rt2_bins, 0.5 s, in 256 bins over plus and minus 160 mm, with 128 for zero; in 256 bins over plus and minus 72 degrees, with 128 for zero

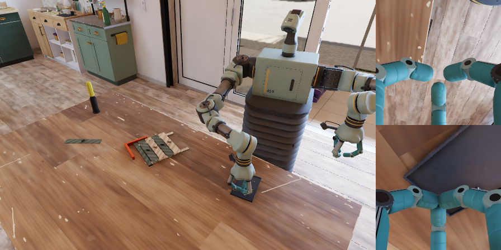R 580 -33 25, 6 7 -100, -32 95 5, 1, tips 0 -8 133, 7 4 133, -8 4 133. L 369 296 173, 0 -1 -100, -88 -47 0, 15, tips 0 15 132, 13 -8 133, -14 -8 133. Base. Camera 1307 92 844, -74 -38 -56, -44 90 -3

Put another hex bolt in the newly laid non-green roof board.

0 128 127 132 128 128 128 255 128 128 128 128 127 127 128 128 128 128 128 128 128 128 128 228 128 128 128 128 128 128 128 128 128 128 128 128
